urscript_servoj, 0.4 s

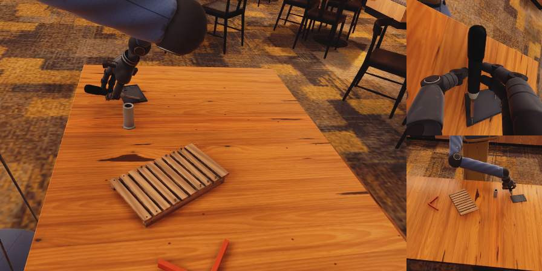R joints 69 18 -101 93 -55 6 78, 576 167 67, -34 42 -84, 18 91 38, 23, tips 0 -22 177, 15 23 178, -15 23 178. Torso joints 864. Base. Camera 275 -962 708, 46 67 -58, 86 -50 10
servoj([1.1961, 0.3134, -1.7573, 1.6207, -0.9676, 0.1000, 1.3538])
rq_move(217)
set_thumb([0.000, -0.022, 0.177])
set_index([0.015, 0.023, 0.178])
set_middle([-0.015, 0.023, 0.178])
set_torso([0.864])
set_base([0.000, 0.000, 0.0000])

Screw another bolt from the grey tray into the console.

servoj([1.1494, 0.3784, -1.7268, 1.6936, -0.8921, 0.0695, 1.3464])
rq_move(242)
set_thumb([0.000, 0.001, 0.167])
set_index([0.015, 0.004, 0.171])
set_middle([-0.015, 0.005, 0.171])
set_base([0.000, 0.000, 0.0004])
